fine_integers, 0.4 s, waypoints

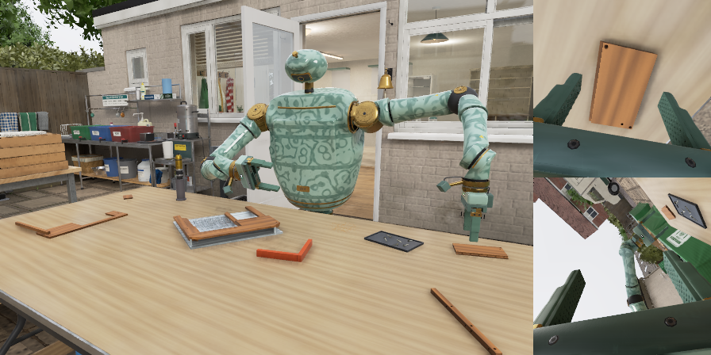R 485 57 957, 0 100 -8, -50 -7 -86, 88. L 325 618 819, 0 0 -100, -97 -23 1, 86. Base. Camera 1480 674 1182, -83 -53 -19, -54 84 -2
48517,5720,95695,-16080,4310,3995,8815,32470,61821,81930,24607,-19426,-16,8596,0,0,0

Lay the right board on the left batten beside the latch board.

48621,6132,96112,-15247,4082,4110,8618,32440,61761,81076,24616,-19455,-24,8596,0,-3,4
